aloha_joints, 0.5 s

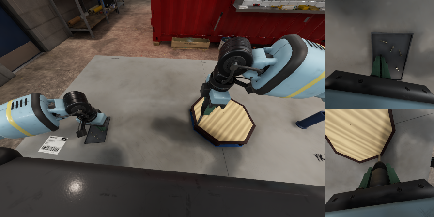R joints 117 38 -86 112 -89 94 -16, 460 -145 186, 0 0 -100, -100 0 0, 36. L joints 82 68 -76 117 -110 80 -133, 409 341 15, 0 0 -100, 5 100 0, 2. Torso joints 400. Base. Head 5 54. Camera 189 6 535, 58 5 -81, 9 -100 0
[1.432, 1.191, -1.324, 2.049, -1.925, 1.390, -2.327, 0.02, 2.043, 0.656, -1.497, 1.952, -1.550, 1.637, -0.278, 0.33, 0.400, 0.000, 0.000, 0.000, 0.086, 0.944]

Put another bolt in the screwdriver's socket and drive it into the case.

[1.433, 1.190, -1.324, 2.048, -1.925, 1.391, -2.327, 0.00, 2.033, 0.658, -1.503, 1.952, -1.561, 1.630, -0.280, 0.00, 0.400, 0.000, 0.000, 0.000, 0.086, 0.943]
